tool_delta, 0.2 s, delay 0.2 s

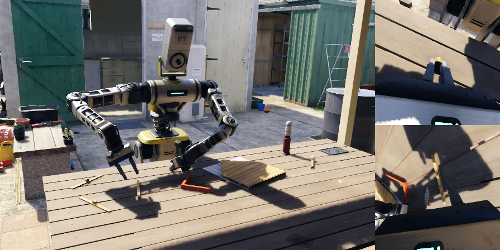R -226 585 1387, 45 89 1, -88 44 -14, 45. L -52 649 1627, -50 61 61, 77 0 63, 15. Base. Camera 666, 1 25 97, 100 -3 0

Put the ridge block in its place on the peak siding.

L519505484499486502485 B500500500
